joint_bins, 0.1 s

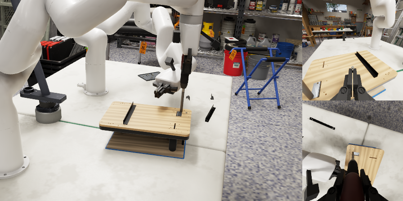R joints 13 32 39 71 -20 83 35, 531 56 281, 0 1 -100, 26 -97 -1, 33. L joints 114 -62 -106 133 27 46 -120, 436 81 156, -26 -95 -19, -96 26 1, 2. Camera 670 -1010 610, -22 89 -40, 96 26 5

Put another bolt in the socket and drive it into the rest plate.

128 128 128 128 128 128 128 0 128 128 128 128 128 128 128 0
